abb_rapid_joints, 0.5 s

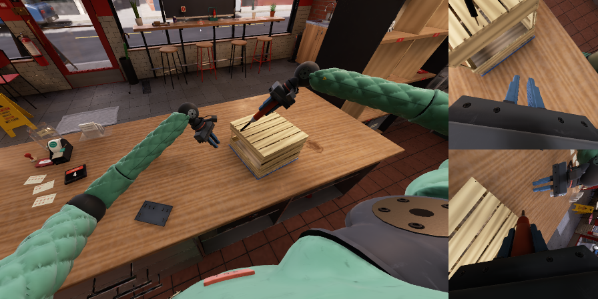R joints 46 83 -47 117 -71 60 -130, 662 -436 1112, 26 56 -78, 33 71 62, 30. L joints 52 12 -60 94 77 -87 115, 688 -207 957, -24 -49 -84, -75 64 -16, 17. Torso joints 762. Base. Head -21 46. Camera 137 -36 1521, 64 -25 -72, -36 -93 0
T_ROB_R: MoveAbsJ [46.4,83.4,-46.6,116.8,-71.4,60.4,-129.6], vmax, fine, tool0;
T_ROB_R: g_MoveTo 30.2;
T_ROB_L: MoveAbsJ [51.8,12.0,-59.7,94.3,76.6,-86.8,115.4], vmax, fine, tool0;
T_ROB_L: g_MoveTo 17.0;
Set_torso [761.8];
Set_base [0.0,0.0,0.0];
Set_head [-21.2,45.9];

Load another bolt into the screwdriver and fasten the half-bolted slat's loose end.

T_ROB_R: MoveAbsJ [54.7,76.7,-46.5,103.6,-83.9,86.4,-133.1], vmax, fine, tool0;
T_ROB_R: g_MoveTo 20.7;
T_ROB_L: MoveAbsJ [53.0,20.7,-65.0,101.7,76.1,-85.7,67.7], vmax, fine, tool0;
Set_torso [763.0];
